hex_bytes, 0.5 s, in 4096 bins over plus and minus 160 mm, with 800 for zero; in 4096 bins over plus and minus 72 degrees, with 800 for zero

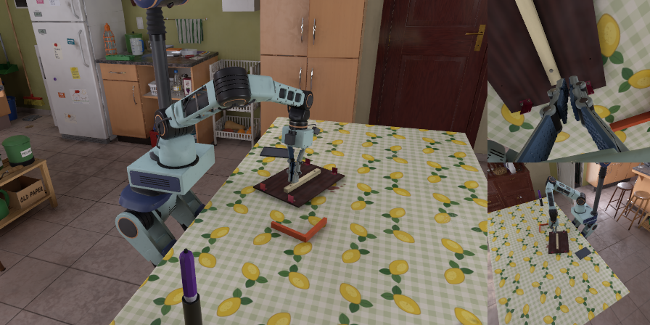R 164 646 1212, -7 99 -14, 71 -5 -71, 5. Base. Camera 726, -1 43 90, 100 3 0

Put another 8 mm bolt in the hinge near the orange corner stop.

6F68F69CB8487EF7D7FFF800800800
